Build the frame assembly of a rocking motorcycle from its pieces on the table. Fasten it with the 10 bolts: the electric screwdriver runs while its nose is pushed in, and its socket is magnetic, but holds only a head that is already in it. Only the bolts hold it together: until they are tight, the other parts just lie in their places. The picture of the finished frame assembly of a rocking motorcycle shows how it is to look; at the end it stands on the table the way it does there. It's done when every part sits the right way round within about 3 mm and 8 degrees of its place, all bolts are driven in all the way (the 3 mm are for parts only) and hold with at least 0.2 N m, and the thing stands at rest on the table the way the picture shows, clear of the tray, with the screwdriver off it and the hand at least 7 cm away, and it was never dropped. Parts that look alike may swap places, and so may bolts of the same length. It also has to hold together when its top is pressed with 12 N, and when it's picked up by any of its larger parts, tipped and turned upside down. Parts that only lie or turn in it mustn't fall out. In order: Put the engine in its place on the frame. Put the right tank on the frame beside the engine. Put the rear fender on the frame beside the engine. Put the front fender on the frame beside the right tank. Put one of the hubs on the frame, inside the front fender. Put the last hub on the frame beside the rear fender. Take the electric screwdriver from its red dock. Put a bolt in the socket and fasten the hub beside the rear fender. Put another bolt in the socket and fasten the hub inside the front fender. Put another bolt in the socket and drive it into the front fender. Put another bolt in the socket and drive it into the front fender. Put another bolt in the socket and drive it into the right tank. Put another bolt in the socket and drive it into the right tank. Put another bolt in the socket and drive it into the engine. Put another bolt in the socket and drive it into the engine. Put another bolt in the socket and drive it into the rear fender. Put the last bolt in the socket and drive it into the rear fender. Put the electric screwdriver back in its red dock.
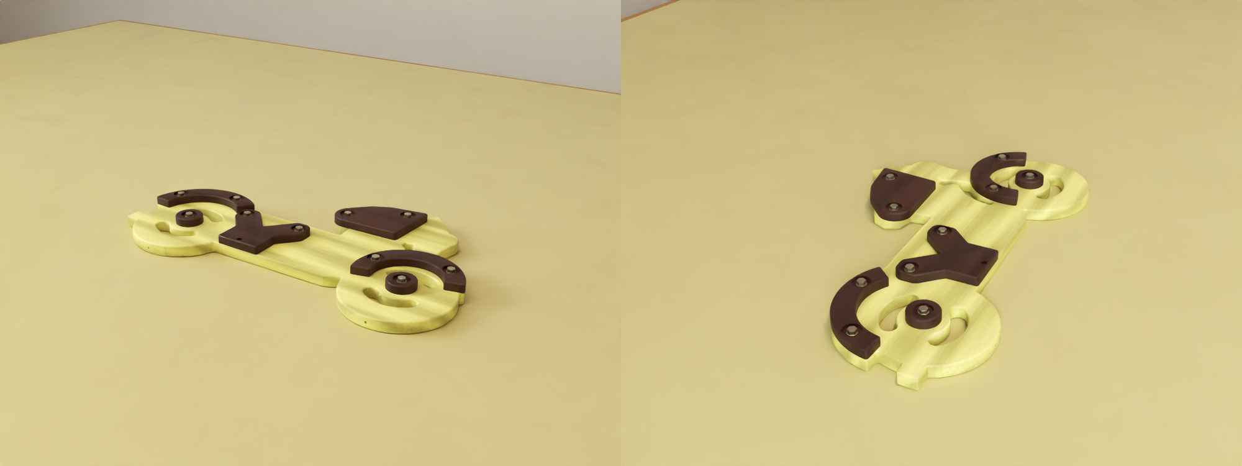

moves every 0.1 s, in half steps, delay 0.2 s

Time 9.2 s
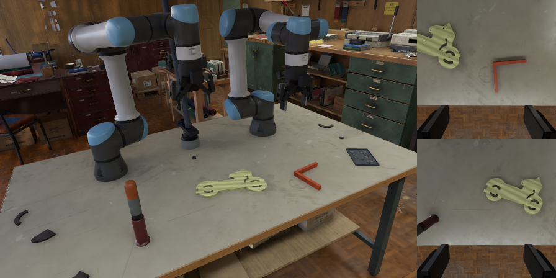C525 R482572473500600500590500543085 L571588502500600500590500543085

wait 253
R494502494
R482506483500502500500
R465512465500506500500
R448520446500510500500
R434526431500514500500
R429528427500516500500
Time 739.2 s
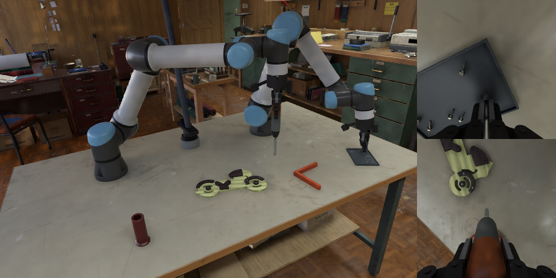C525 R557597509501600499520500598035 L669660544513599492555500583002

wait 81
L500498500
L500484500501500502500
L497466497502498506500
L478446491504496511500
L454436484506494519500
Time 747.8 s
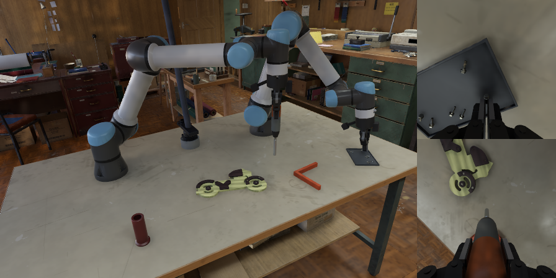C525 R557597509501600499520500598035 L668657543512599492555500584002

L430444475509492527500
L413464468511490532500
L404482465512488534500
L404494465512488536500
L404500465511488539500
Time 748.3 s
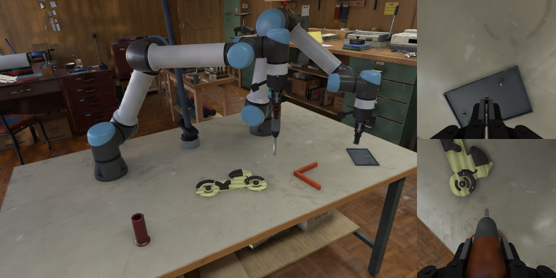C525 R557597509500600499520501598035 L649645537490599500547505588002

L404504467512488540500
L406506466512488540500
L406506464512488542500
L405506463512488542500
L405506463512488542500
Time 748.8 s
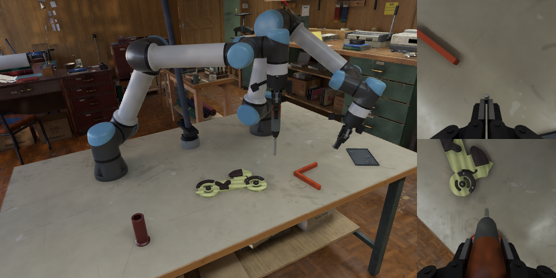C525 R557597509501600499520500598035 L626646529460591508536508593002

L406506464512486540500
L406506466512486540500
L406504464512486540500
L406504464512486540500
L402506466510488537500
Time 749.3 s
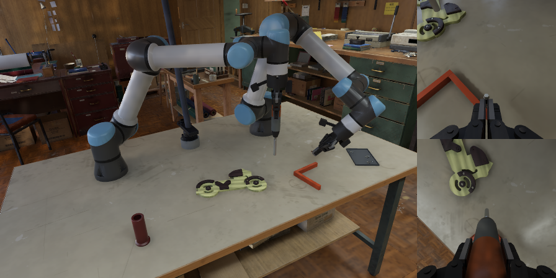C525 R557597509501600499520500598035 L598647518427568511521507597002

L402506466510488535500
L401504468511488532500
L404502471510490530500
L415500480506492525500
L429500490504492518500
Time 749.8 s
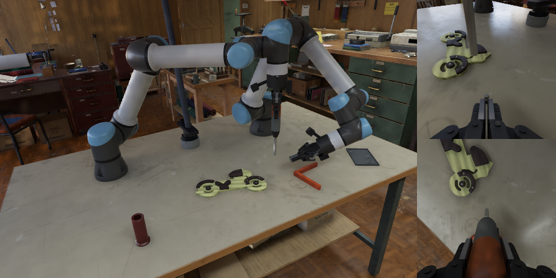C525 R557597509501600499520500598035 L572648510410542510511501599002

L453500497
L475502500501498504500
L488502502
hold
hold
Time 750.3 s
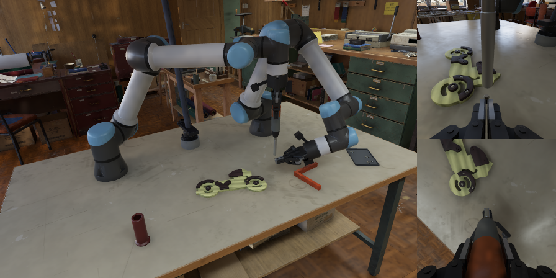C525 R557597509501600499520500598035 L561648509406534508508499600002

hold
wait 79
R500498500500502500500
R500502500500516500500
R500506500500530500500
R500508500500536500500
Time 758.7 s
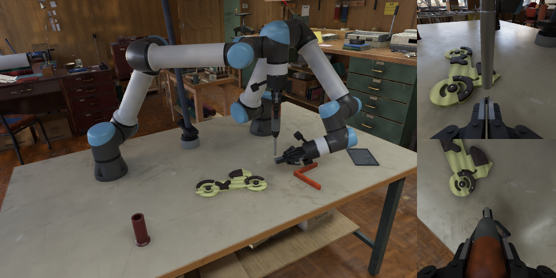C525 R557597509501600499525500597035 L561648509406534507508499600002

R500508500500536500500
R502506499500536500500 L500498500
R502506499500536500500
R500504500500536500500
R500502500500530500500
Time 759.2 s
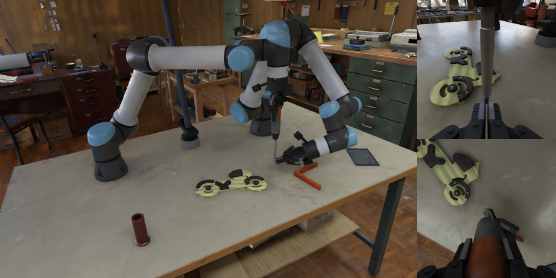C525 R557600509500600499556500583035 L561647509406534507508499600002

R500500500500500500500
R500502500500468500500
R498502501500454500500
R498500501500450500500
R500498500500448500500
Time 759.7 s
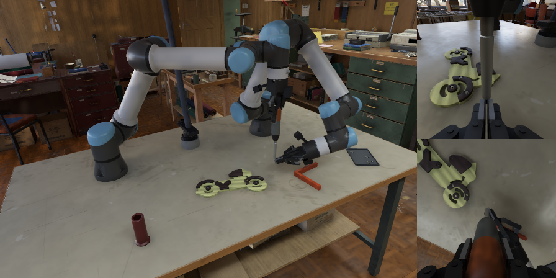C525 R557601509500600499553501585035 L561648509406534507508499600002

R500498500500450500500
R500498500500452500500
R500498500500450500500
R500498500500448500500
R500498500500450500500
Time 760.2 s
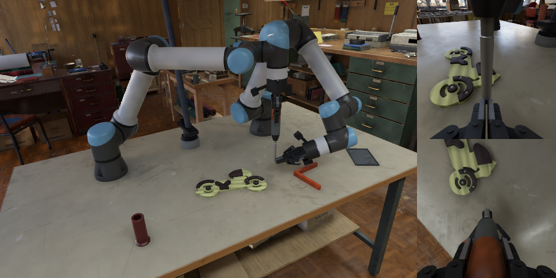C525 R557601509501600499504501600035 L561648509406534507508499600002

R500498500500450500500
R500498500500450500500
R500498500500452500500
R500498500500456500500
R500498500500480500500
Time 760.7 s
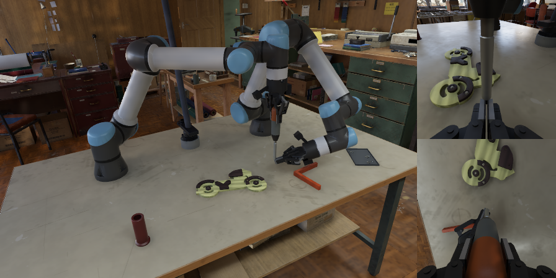C525 R557601509501600500458501591035 L561647509406534507508499600001

R498500501500506500500
R498500501500512500500
hold
R500500500
hold
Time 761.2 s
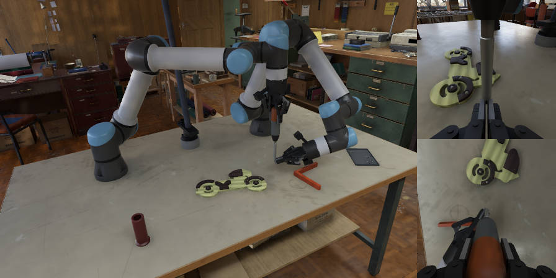C525 R557601509501600499454501589035 L561648509406535508508499600002

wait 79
L500500500500500500514
L500500500500500500504
hold
hold
hold
hold
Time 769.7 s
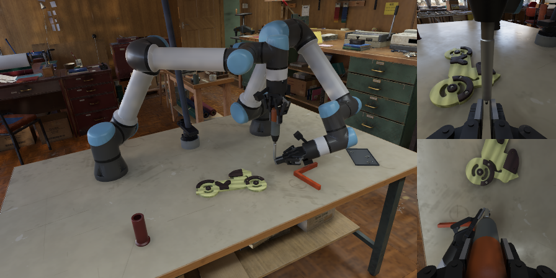C525 R557601509501600500454501589035 L561648509406535507508499600010

hold
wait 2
R490498501 L510500499
R477498501 L523502499
R457502504 L506504485498506494500
R436510509 L475508469495514485500
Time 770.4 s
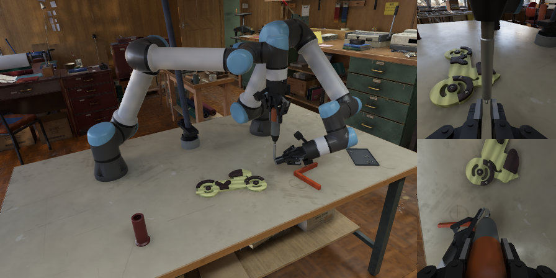C525 R555601509501600500454501589035 L562648509406535507508499600010

R420516512 L447510457494520475500
R412518515 L433512457492524471500
R410520516 L427512459492526469500
R414522514 L428512461491526467500
R425524511 L430514462492524469500
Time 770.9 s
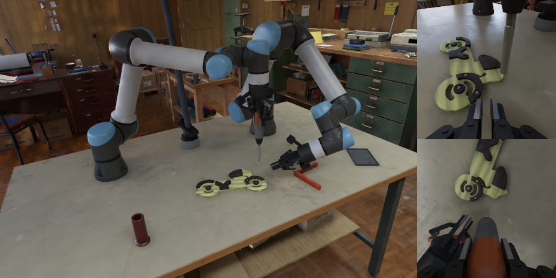C525 R536606513502600500454501589035 L551650500417551520524501597010

R442522509 L438518466492520475500
R464518506 L458522476495512485500
R486512503 L480522490497504492500
R496506499 L495520497
R500502500 L498516501
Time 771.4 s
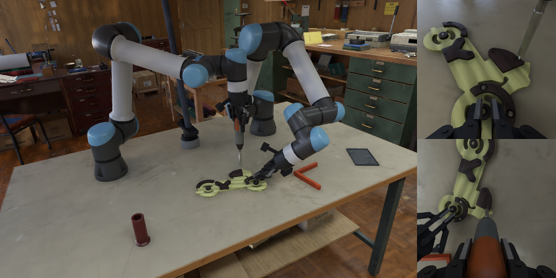C525 R521612515501600499454501589035 L536655492434569530541500591010

L500510500
hold
hold
hold
hold
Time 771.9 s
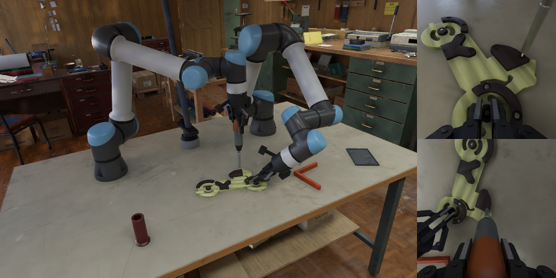C525 R521613515501600500454501589035 L536657492434569530541500591010

hold
hold
hold
hold
hold
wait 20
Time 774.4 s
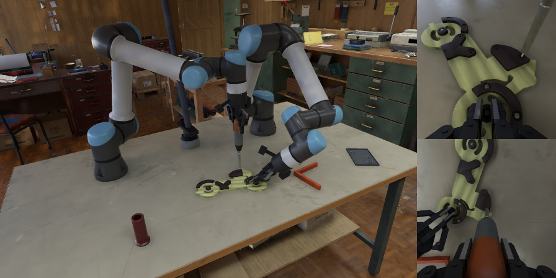C525 R521613515501600500454501589035 L536657491434569530541500591010

hold
hold
hold
hold
hold
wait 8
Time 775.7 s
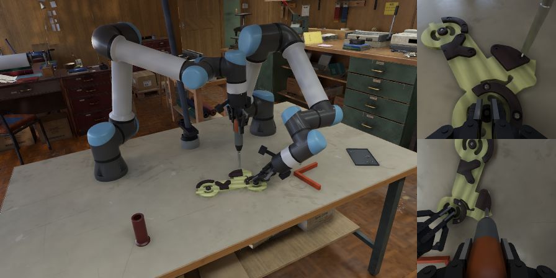C525 R521613515501600500454501589035 L536657491434569530541500591010

hold
hold
hold
hold
hold
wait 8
